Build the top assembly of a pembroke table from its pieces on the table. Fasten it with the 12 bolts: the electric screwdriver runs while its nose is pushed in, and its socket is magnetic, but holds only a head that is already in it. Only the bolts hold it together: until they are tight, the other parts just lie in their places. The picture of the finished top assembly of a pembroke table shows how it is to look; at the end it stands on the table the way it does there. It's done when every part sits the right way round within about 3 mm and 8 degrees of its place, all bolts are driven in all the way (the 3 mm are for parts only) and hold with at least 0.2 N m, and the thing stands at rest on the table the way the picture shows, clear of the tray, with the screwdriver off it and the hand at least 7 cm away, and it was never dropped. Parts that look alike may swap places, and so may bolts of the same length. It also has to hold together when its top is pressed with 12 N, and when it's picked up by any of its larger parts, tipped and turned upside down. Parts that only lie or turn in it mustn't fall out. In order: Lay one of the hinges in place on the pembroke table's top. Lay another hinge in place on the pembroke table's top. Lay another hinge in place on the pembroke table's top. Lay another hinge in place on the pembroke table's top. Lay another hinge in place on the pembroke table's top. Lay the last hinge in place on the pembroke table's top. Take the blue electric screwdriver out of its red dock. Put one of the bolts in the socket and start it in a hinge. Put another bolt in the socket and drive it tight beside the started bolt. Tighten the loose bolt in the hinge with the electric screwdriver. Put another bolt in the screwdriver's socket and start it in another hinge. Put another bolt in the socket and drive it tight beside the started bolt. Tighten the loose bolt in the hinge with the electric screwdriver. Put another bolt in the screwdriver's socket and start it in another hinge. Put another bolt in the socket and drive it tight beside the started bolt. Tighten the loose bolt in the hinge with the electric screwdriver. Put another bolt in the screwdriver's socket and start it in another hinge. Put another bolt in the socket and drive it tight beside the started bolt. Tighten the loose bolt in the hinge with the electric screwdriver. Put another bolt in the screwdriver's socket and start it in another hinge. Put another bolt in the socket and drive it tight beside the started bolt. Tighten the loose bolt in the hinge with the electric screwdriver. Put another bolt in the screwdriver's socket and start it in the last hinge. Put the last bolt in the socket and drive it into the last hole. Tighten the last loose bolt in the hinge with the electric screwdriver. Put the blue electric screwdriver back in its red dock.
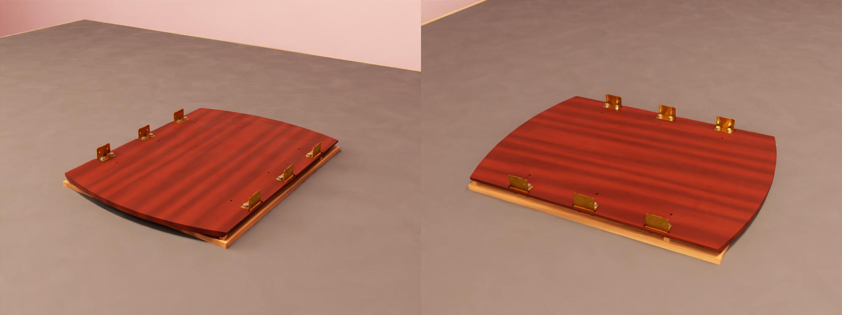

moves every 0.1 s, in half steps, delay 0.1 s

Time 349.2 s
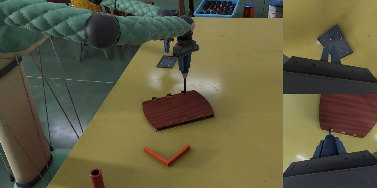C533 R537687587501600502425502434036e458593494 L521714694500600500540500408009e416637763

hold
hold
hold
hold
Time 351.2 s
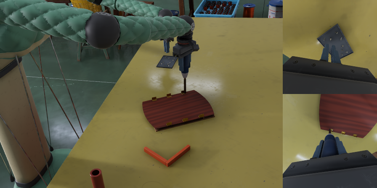C533 R537687587501600502425502434036e458593494 L521714694500600500540500408009e416637763

hold
hold
hold
hold
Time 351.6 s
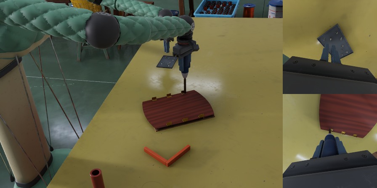C533 R537687587501600502425502434036e458593494 L521714694500600500540500408009e416637763

hold
hold
hold
hold
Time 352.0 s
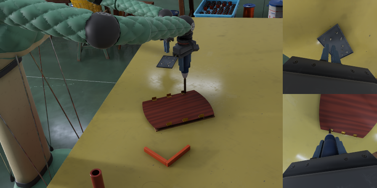C533 R537687587501600502425502434036e458593494 L521714694500600500540500408009e416637763

hold
hold
hold
hold
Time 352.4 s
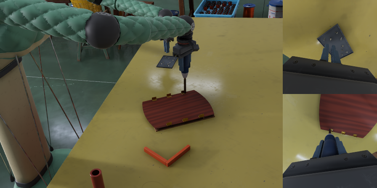C533 R537687587501600502425502434036e458593494 L521714694500600500540500408009e416637763

hold
hold
hold
R498500499
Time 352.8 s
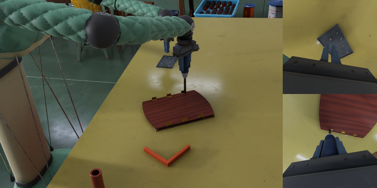C533 R537687587501600502425502434036e458593494 L521714694500600500540500408009e416637763

R499496496504502501500
R502496485513502503500
R503498474522500504500
R504502470524500506500
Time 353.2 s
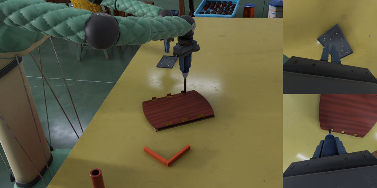C533 R537686586500600506424503435036e457594492 L521714694500600500540500408009e416637763

R506504469524500506500
R505506472522500504500
R505506472522500504500
R503506474520500505500
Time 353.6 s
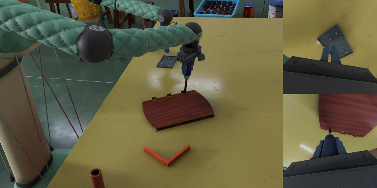C533 R539687580495597524424512436036e452601483 L521714694500600500540500408009e416637763

R504506476518500505500
R502500485511500501500
R500494492
R496486501495500497500 L498502501
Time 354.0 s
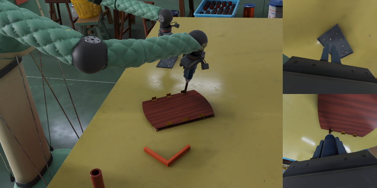C533 R540689576491593537424517438036e448607479 L521714694500600500540500409009e416637763

R494482510488500495500 L498508501500498500500
R490480517480500495500 L498520499500496500500
R484478523475502492500 L498532499500496500500
R479482529473500491500 L498536499500496500500
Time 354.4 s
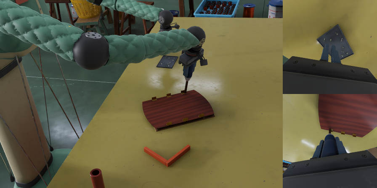C533 R540687577493595529424514436036e450602480 L521716694500600500542500409009e416638763

R475486528473500493500 L499532498
R476490525476500494500 L498522499499498498500
R478492527478500494500 L498514499
R483494519484500494500 L498508499
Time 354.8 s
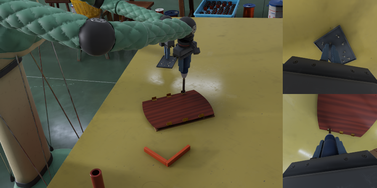C533 R535685583499600510424506435036e455594486 L521724694500600500543500410009e415641760

R491494511 L498504499
hold
hold
hold
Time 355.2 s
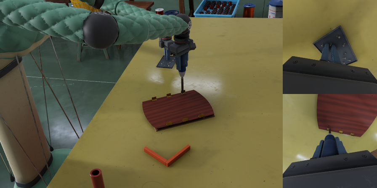C533 R533684586502600502425503434036e457591490 L521726694501600500544500410009e415642760

hold
hold
hold
hold
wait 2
